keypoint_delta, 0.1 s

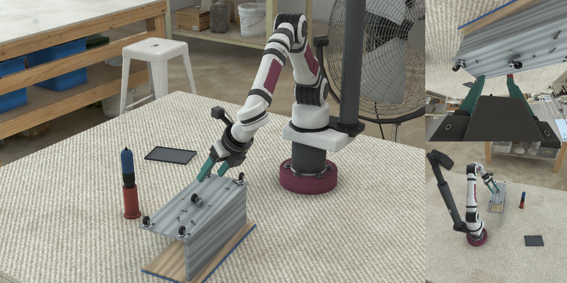R -26 701 1372, -40 80 46, -81 -7 -58, 50. Camera 887, -1 41 91, 100 3 0

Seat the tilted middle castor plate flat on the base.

R471489512522531454522528453
